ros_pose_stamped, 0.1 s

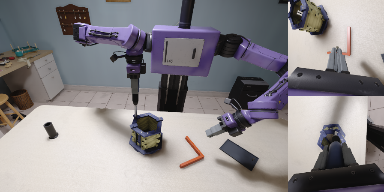R 372 -207 308, 0 2 -100, -100 -7 0, 34. L 442 134 153, -10 -60 -79, -26 78 -56, 2. Base. Camera 889 -95 620, -82 -12 -56, -15 99 1
right_pose: {position: {x: 0.3724, y: -0.2069, z: 0.3076}, orientation: {x: -0.731, y: 0.682, z: 0.006, w: 0.005}}
right_gripper: {position: 0.0340}
left_pose: {position: {x: 0.4423, y: 0.1339, z: 0.1534}, orientation: {x: 0.109, y: -0.940, z: 0.310, w: 0.091}}
left_gripper: {position: 0.0021}
base: {forward: 0.0000, left: 0.0000, turn_left: 0.000}

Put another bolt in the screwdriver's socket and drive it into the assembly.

right_pose: {position: {x: 0.3732, y: -0.2058, z: 0.3055}, orientation: {x: -0.732, y: 0.681, z: 0.009, w: 0.008}}
right_gripper: {position: 0.0246}
left_pose: {position: {x: 0.4328, y: 0.0706, z: 0.1707}, orientation: {x: 0.241, y: -0.879, z: 0.364, w: 0.194}}
left_gripper: {position: 0.0037}
